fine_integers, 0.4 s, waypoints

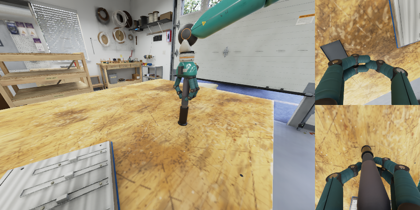R 403 -467 143, -6 0 -100, -100 4 6, 21, tips 0 -18 143, 12 21 145, -12 18 146. L 404 315 127, 0 0 -100, -68 -73 0, 0, tips 0 4 129, 12 -2 129, -12 -4 130. Base. Head -45 25. Camera 173 -65 310, 64 -64 -42, -71 -71 0
40256,-46707,14333,21388,-22361,-641,2055,0,-1837,14337,1152,2101,14537,-1152,1755,14553,40429,31505,12666,29239,-11485,74,0,0,446,12857,1152,-248,12943,-1151,-376,13003,0,0,0,-7846,4367

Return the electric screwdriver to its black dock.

40254,-46711,14236,21404,-22357,-629,2764,0,-2252,14371,1151,2489,14565,-1152,2163,14581,40436,31512,12678,29240,-11485,78,0,0,279,12741,1152,-241,12890,-1151,-246,12895,0,15,0,-7817,4376
